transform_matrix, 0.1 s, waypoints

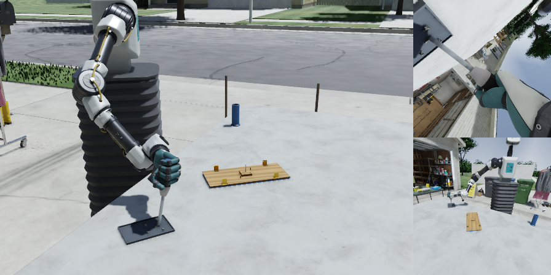R 148 -777 171, -44 -89 12, 86 -45 -22, 0, tips 35 63 103, 20 37 68, 6 35 69, -9 32 64, -22 31 60. Base. Camera 208 -1821 692, 8 93 -35, 100 -9 -1
matrix: -0.245 0.865 -0.438 0.148 -0.006 -0.453 -0.891 -0.777 -0.970 -0.216 0.117 0.171; gripper: 0.000; thumb: 0.035 0.063 0.103; index: 0.020 0.037 0.068; middle: 0.006 0.035 0.069; ring: -0.009 0.032 0.064; little: -0.022 0.031 0.060
base: 0.000 0.000 0.000

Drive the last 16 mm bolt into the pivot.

matrix: -0.244 0.848 -0.470 0.141 0.005 -0.484 -0.875 -0.779 -0.970 -0.215 0.114 0.171; thumb: 0.035 0.065 0.102; index: 0.020 0.046 0.056; middle: 0.005 0.046 0.061; ring: -0.011 0.044 0.054; little: -0.021 0.039 0.047
